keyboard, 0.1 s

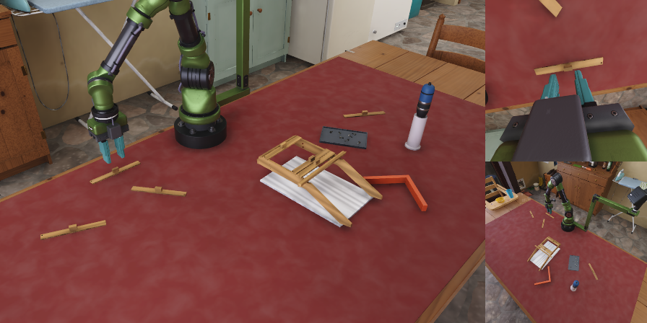R -360 712 1030, 0 100 0, -75 0 -66, 32. Camera 771, 0 58 82, 100 -1 0

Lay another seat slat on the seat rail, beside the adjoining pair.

> f8 s2 e1
